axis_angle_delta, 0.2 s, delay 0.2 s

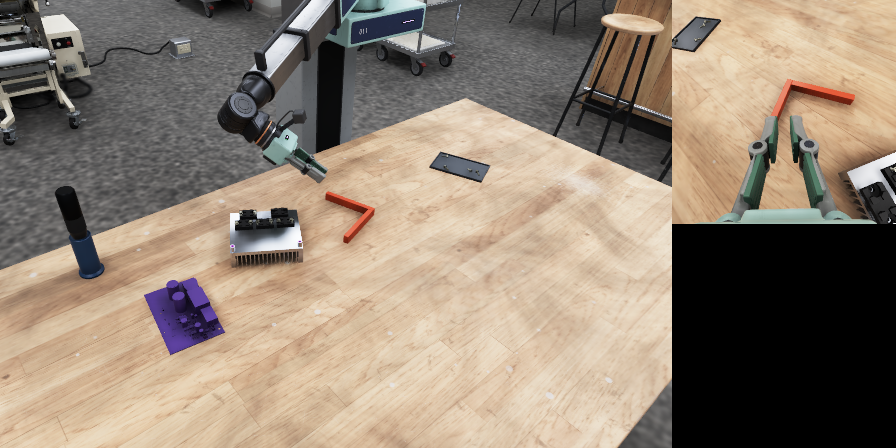R 554 -557 98, 59 56 -58, 67 -74 -4, 13. Base. Camera 1339 -1187 723, -59 52 -61, 64 77 4

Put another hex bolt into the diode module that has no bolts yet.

position: 1.1 11.7 -0.1; rotation: -0.59 0.81 0.04 14.4
